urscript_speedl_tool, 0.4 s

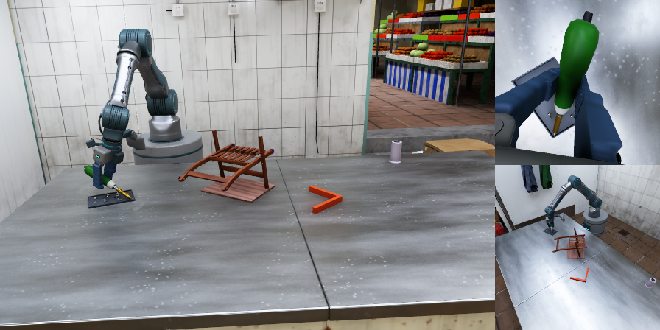R -512 490 1302, -31 94 13, 40 1 92, 25. Base. Camera 534, -1 32 95, 100 3 0

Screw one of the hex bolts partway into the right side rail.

speedl(in_tool([-0.012, 0.029, -0.004, -0.08, 0.00, 0.23]), a=5)
rq_move(255)
set_base([0.000, 0.000, 0.000])
